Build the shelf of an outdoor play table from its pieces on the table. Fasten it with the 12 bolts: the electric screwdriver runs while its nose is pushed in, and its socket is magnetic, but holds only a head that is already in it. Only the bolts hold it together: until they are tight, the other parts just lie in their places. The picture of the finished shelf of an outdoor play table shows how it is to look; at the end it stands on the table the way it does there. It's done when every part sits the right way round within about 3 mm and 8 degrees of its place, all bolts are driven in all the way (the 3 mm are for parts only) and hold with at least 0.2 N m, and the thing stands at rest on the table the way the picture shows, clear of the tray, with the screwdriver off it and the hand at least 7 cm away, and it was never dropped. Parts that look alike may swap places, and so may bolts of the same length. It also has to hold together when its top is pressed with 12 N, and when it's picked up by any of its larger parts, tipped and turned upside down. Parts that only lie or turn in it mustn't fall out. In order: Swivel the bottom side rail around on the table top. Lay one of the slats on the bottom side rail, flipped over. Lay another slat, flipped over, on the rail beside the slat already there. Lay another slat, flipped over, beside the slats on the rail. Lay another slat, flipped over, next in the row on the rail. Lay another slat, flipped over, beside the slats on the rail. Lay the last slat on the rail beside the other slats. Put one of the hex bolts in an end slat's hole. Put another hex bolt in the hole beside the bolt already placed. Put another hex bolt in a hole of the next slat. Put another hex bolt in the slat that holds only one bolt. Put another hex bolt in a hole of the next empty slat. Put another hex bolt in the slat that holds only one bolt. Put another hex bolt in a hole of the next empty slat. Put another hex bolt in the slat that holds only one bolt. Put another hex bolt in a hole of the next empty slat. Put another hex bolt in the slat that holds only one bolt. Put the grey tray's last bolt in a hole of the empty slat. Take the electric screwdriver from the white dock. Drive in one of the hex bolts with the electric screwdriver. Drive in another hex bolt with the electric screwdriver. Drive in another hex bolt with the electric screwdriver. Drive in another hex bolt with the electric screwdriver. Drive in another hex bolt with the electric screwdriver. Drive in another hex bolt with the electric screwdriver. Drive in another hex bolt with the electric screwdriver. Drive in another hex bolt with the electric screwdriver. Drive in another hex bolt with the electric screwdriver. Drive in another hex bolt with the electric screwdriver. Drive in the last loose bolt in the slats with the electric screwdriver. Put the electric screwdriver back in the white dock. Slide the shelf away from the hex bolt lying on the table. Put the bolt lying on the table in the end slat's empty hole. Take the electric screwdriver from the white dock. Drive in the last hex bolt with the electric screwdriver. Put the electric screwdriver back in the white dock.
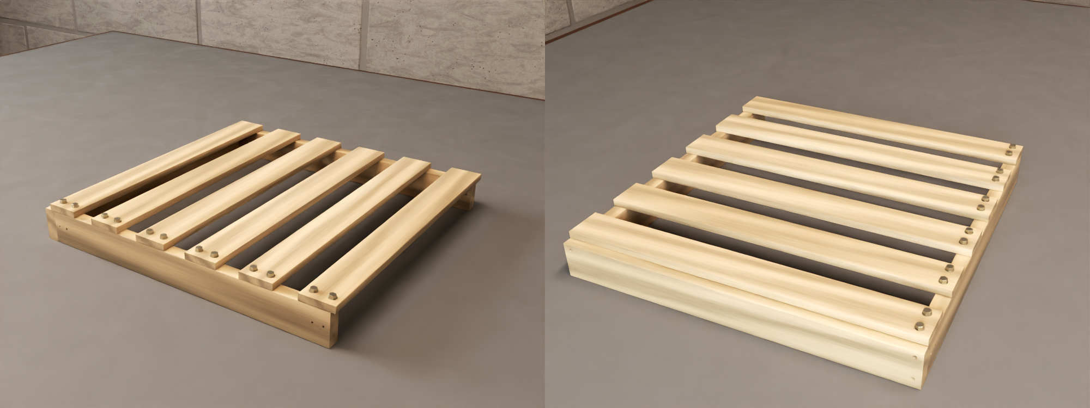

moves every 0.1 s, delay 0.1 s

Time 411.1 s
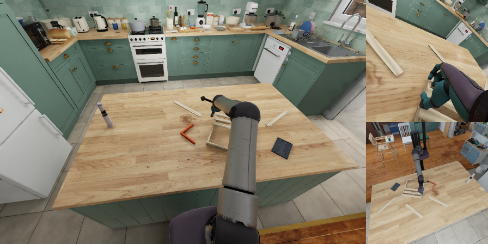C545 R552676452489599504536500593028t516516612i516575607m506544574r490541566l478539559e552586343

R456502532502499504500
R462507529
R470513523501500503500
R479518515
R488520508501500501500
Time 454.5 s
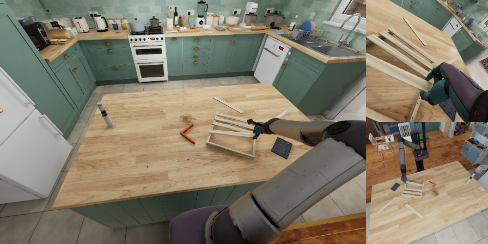C545 R606663392493600502535500594016t515527624i515570625m507545563r490542556l478541551e590559294

R479447507502500506500
R475449508502500506500e496489482
R472451509502500506500i501492498
R468453511503500507500
R465454512503500506500
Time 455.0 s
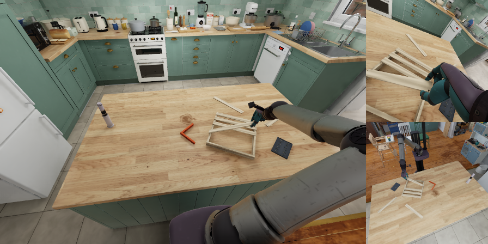C545 R595641396484599506535500594016t515526624i515569625m507545563r490543557l478541551e588553286

R462458513502499506500
R459461514502499506500
R456465515502500506500
R454468516502500506500
R452472518503500506500
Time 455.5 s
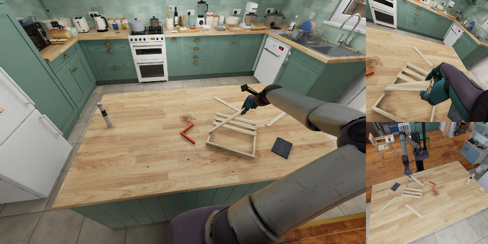C545 R576624403475596509535500594016t515526624i515569625m507545563r490543557l478541551e580547287

R451476518503500507500t501507499e487495512
R452480517502500506500
R455482515502500506500
R470484509
R489484502
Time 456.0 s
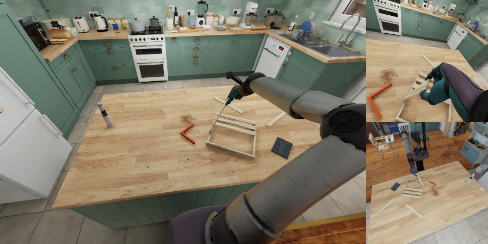C545 R559616409467594512535500594016t515526624i515569625m507545563r490543557l478541551e577545291

R515485493500500499500
R536487486499500496500
R549490481498500493500e513502483
R553493479496500491500
R554496478496500489500
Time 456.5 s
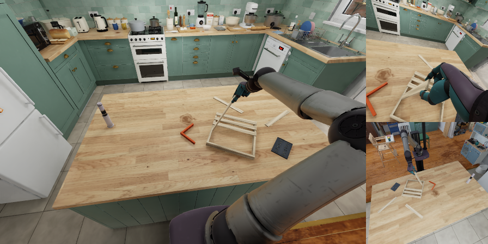C545 R574611404474596510536500593016t515526624i515569625m507545563r490543557l478541551e580545285

R554497478495500488500
R555498477495500487500
R555498477495500487500
R554499478495500488500e506502490
R553499478495500488500
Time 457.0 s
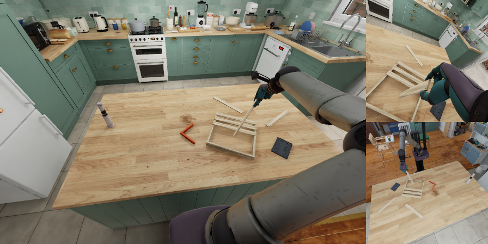C545 R595610396492600503535500594016t515526624i515569625m507545563r490543557l478541551e578544281

R550500480496500489500
R546502481496500489500
R539503484497500491500
R532503487497500493500
R522502491498500495500
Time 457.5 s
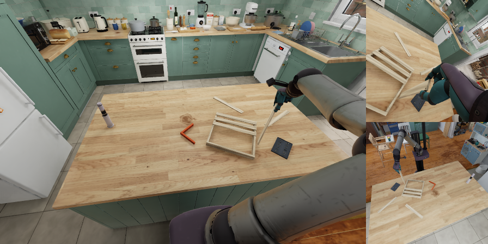C545 R616611388507600497535500594016t515526624i515569625m507545563r490543557l478541551e581545279

R514501494499500496500
R508500496
hold
hold
hold
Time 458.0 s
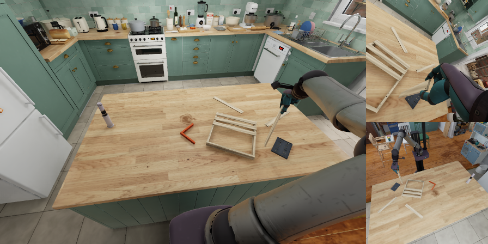C545 R620611387510599496535500594016t515526624i515569625m507545563r490543557l478541551e581546278

hold
hold
hold
Rt500508499
hold
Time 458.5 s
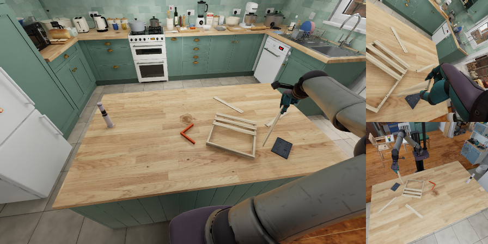C545 R620611387510599496535500594016t515526624i515569625m507545563r490543557l478541551e581545278

hold
R499500499t500508498
R499502499e504502499
R499506499
R499512499
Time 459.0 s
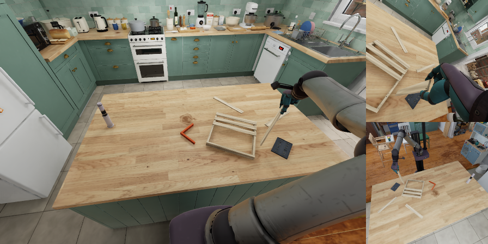C545 R620612387510599496535500594016t515526625i515569625m507545563r490543557l478541551e582546278

R498518499
R492519501
R486517504
R475511508
R465507512501500501500
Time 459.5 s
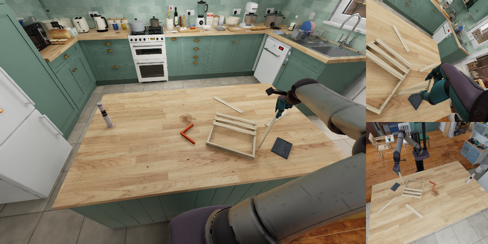C545 R617620388510599496535500594016t515526624i515569625m507545563r490543557l478541551e582546280

R457504515t501508498
R453505516501500502500e486495513
R451507517501500502500
R451511518501500503500
R451516518
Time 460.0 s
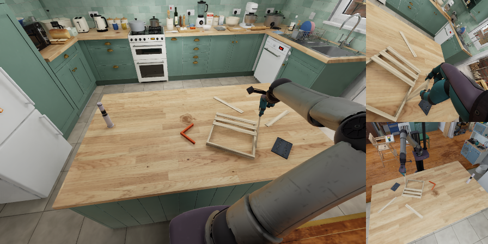C545 R596623396507600497535500594016t515526624i515569625m507545563r490543557l478541551e575543287

R452520517501500502500
R453524516501500502500
R455527515501500503500
R457531514501500503500e491506526
R460533513501500503500
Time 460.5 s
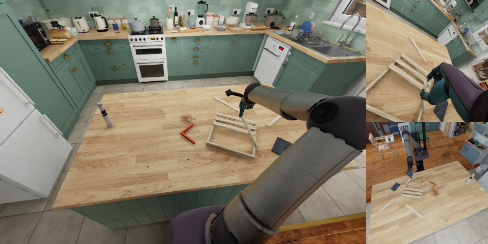C545 R581634401504600498536500593016t515526624i515569625m507545563r490543557l478541551e572544294

R463536512
R466539511501499502500
R469542511
R472544510501500501500e485515533
R475545508
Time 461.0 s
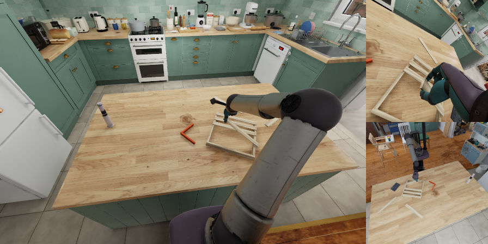C545 R564653408501600499535500594016t515526624i515569625m507545563r490543557l478541551e566550310

R478544506
R483539504
R487533503
R491526502
R494521502e493511515
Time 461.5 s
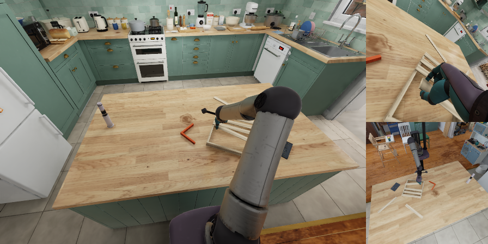C545 R557669410500600500536500593016t515526624i515569625m507545563r490543557l478541551e560555320

R495519501
R496517501
R497518501
R498517501
R497518500
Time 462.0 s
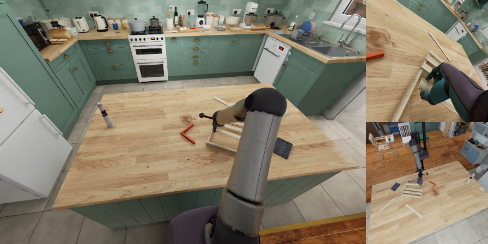C545 R555679411501600500536500593016t515526624i515569625m507545563r490543557l478541551e556560327

R497517500
R496514500
R496510500
R496505500
R497502500
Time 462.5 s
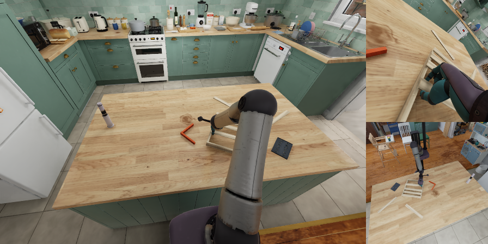C545 R553685412501600500536500593015t515527624i515569625m507545563r490543557l478541551e554563330

hold
R499500500
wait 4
Rt500504499i500496499
Rt500501500i500499500
Rt500498500i500502500
Rt500496500i500504500
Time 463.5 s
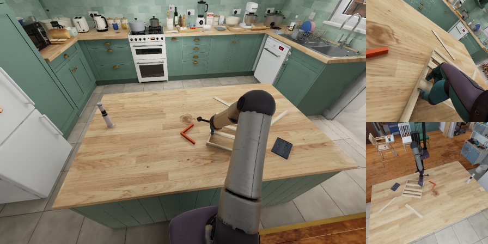C545 R553685412501600500536500593015t515527624i515569625m507545563r490543557l478541551e554564330

Rt500491500i500508500m500500502r500499501l500499501
Rt500491500i500507500m500499505r500498503l500499504
Ri500504500m500500506r500497504l500499503
Rm500500506r500499506l501499506
Rm499499505
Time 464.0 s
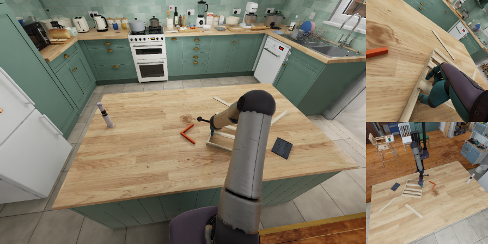C545 R553685412501600500536500593029t515517624i515577625m507545570r490540561l478540555e554564330

Rm499499504r500500504l501499504
hold
Rr500500502
Rm500500501
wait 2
R500498499
R500495499
R501491498t500501500
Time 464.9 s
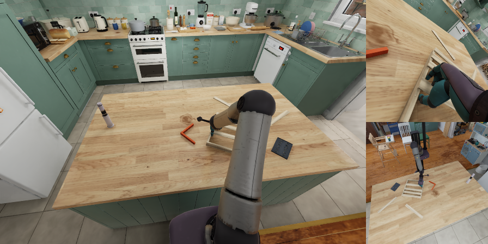C545 R553685412501600500536500593029t515516624i515577625m506543574r490540566l479539559e554564330

R506486497t501509499i501492499m500500499r500500499l500500499
R514484494t502520497i502481497m501500497r500500497l500500498
R526485490t502530492i503472492l500500497
R537490485t499493501i499507501m500500501r500500501l500500501e519491485
R546494482i498517504
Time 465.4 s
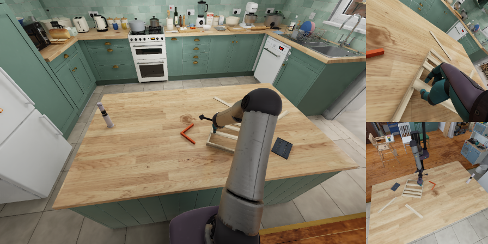C545 R559679410501600500536500593000t517539620i517554620m507543571r490540563l479539557e558559325

R550497480
R550499480m500500501r500500501
R545499483
R534500486
R522500490
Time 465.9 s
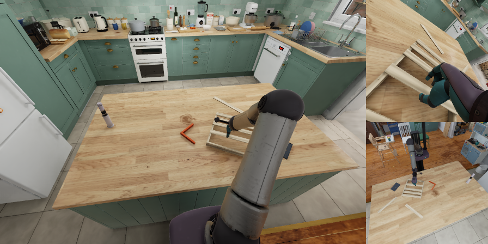C545 R578678403501600500535500593026t515518624i515575626m506543574r490540566l479539559e564558321

R511500494
hold
hold
hold
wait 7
R500501499
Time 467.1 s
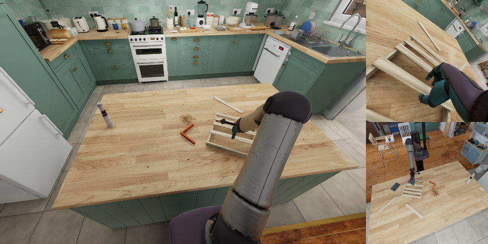C545 R584678400501600500536500593026t515518624i515575626m506543574r490540566l479539559e567558319

R500503500
R500506500
R500510501
R500512500
R500512500
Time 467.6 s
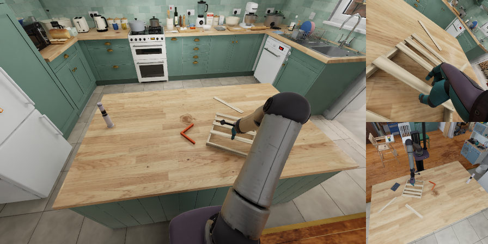C545 R584682401501600500536500593026t515518624i515575626m506543574r490540566l479539559e569560320

R500509500
R500506500
hold
hold
R500499499500499500500
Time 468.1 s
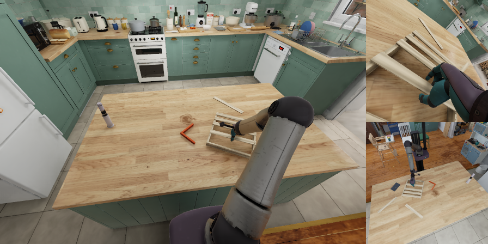C545 R584685401501600500536500593026t515518624i515575626m506543574r490540566l479539559e573563321

hold
hold
hold
Rt500505500i500495500
hold
Rt500505500i500494500
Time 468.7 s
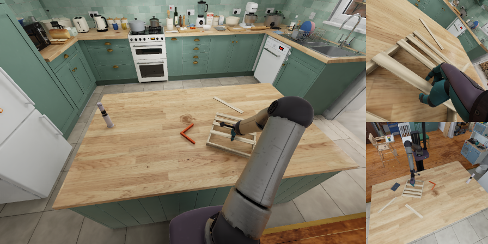C545 R584685401501600500535500594021t515521624i515572626m506543574r490540566l479539559e572563321

Rt500504500i500494500
Rt500504500i500494500
Rt500501500i500499500
Rt500503499i500495498m500500499
Rt501507498i501491497m500500497r500500497l500500498
Rl501500497
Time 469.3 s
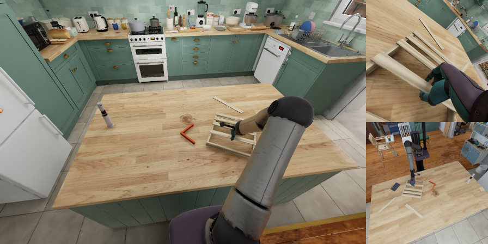C545 R584685401501600500535500594017t515524624i515568626m506543574r490540566l479539559e572563321

Rt501508499i501493499m500500497r500500497
Rm500500497r500500497l501501497
Rt500508499m500500497r500500497
Rm500500497r500500497l500500498
Rm500500497r500500497l500500498
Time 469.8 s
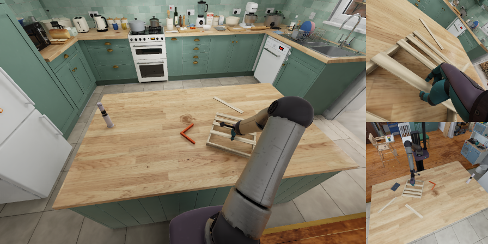C545 R584685401501600500535500594016t515524624i515567625m506544569r490540561l479540555e572563321

Rm500500497l500500498
R500499500m500500497r500501498l500501498
R502494505m500501498
R505486512501501500500m500501498l500501499e492497502
R507480517r499501499l500501499
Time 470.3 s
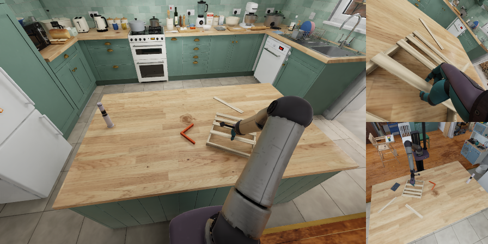C545 R584684402501600500535500594016t515524624i515567625m507544564r491541558l479540552e569562322

R508479517500502500500
R506484512r499501499
Rr500501499
hold
hold
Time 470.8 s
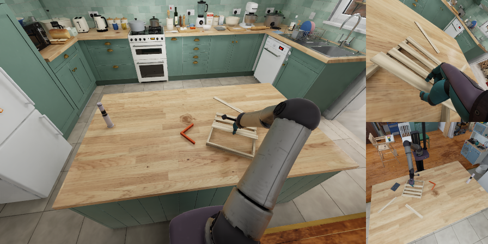C545 R583677409500600500536500593017t515524624i515567625m507545563r490542556l478541551e573562320

hold
hold
hold
R500499499
hold
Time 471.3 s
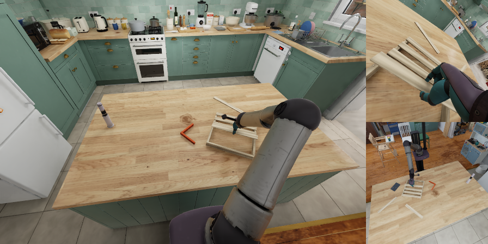C545 R583677409500600500536500593017t515524624i515567625m507545563r490542556l478541551e573562320

hold
hold
hold
hold
hold
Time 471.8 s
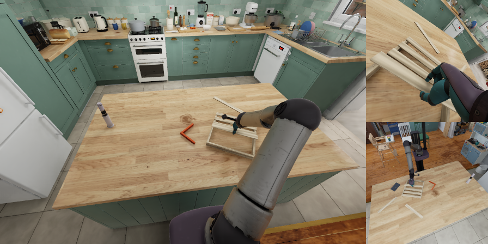C545 R587677408500600500537500593017t515524624i515567625m507545563r490542556l478541551e576563319

hold
hold
hold
hold
hold
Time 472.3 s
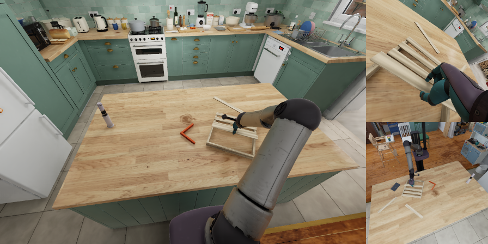C545 R587677408500600500537500593017t515524624i515567625m507545563r490542556l478541551e576563319

hold
hold
hold
hold
hold
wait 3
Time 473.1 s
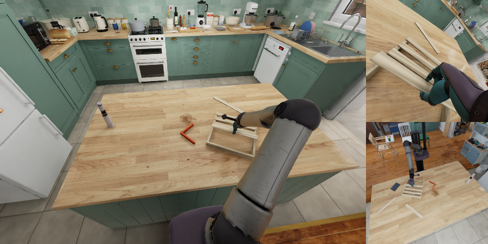C545 R587677408500600500537500593017t515524624i515567625m507545563r490542556l478541551e576563319

R499500499
R499501499500500499500
R498504500500500498500
R498508500499501498500
R498511500499501498500
R499513499499501498500
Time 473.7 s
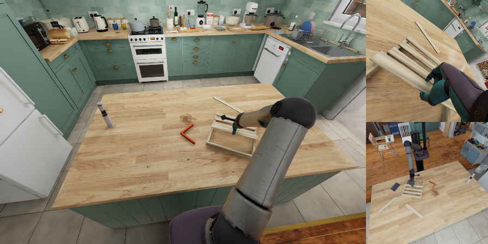C545 R583679409502600499537500593017t515524624i515567625m507545563r490542556l478541551e570563323

R499512499
R499509499
R500506499t501508498
R500503500
R500502500
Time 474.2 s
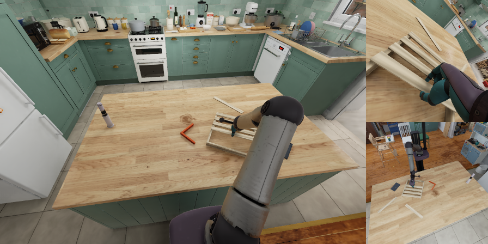C545 R586684408504600498538500593016t515524624i515567626m507545563r490542556l478541551e569565325

Rt501507499
hold
hold
hold
hold
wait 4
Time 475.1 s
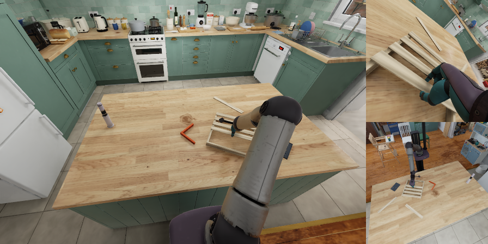C545 R586685408504600498538500593016t515524624i515567626m507545563r490542556l478541551e569566325

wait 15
R499500498
R499500498501499500500
R499501498
hold
R499501499
R499501500
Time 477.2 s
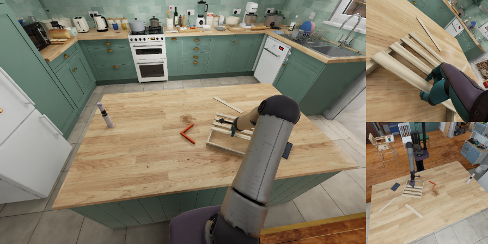C545 R586685408504600499537499593016t515525624i515568626m507545563r490542556l478541551e568565325

hold
R500500501
R501500500
R501500499
R500500497t501507498i501492498
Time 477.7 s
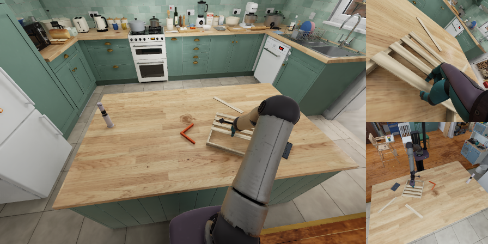C545 R586685408504600499537500593014t515525624i515565625m507545563r490542556l479541551e568566326

R499499496
R498499497t500506499
R498499497
R498499498
R498500499i501492498
